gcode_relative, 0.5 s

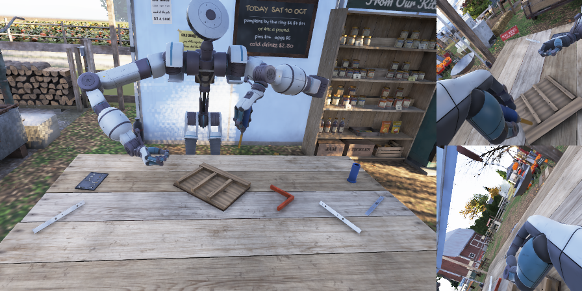R 609 -190 162, 18 98 8, 98 -17 -12, 0, tips 24 50 133, 28 65 135, 9 55 82. L 600 160 326, -3 5 -100, -70 72 6, 22, tips 22 -31 153, 33 -74 154, 10 -72 154. Base. Camera 1712 -74 750, -90 10 -43, 8 100 5

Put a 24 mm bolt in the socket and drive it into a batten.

T2 G91 G1 X5.6 Y-110.2 Z5.5 A0.9 B-1.4 C-9.8 S7.7
